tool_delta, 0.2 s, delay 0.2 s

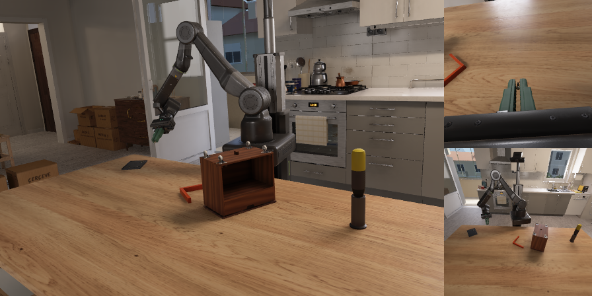R -336 339 1707, -31 56 -77, -89 12 44, 6. Base. Camera 503, -2 23 97, 100 7 0

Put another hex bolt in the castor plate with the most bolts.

R516439505526487484496 B500500500
